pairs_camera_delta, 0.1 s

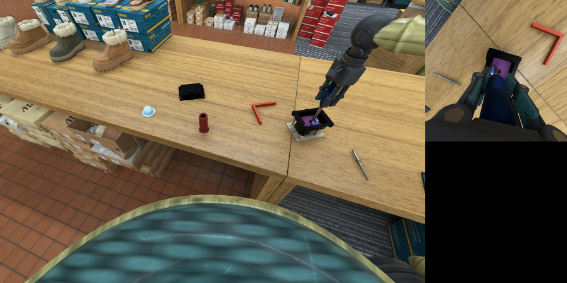R 432 -162 666, 1 58 82, -19 -80 57, 32. Base. Camera 653, 0 -59 -81

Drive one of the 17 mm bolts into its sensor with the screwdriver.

position x=+0 y=-1 z=-1 grip=-32 | base forward=+0 left=+0 turn_left=+0.0
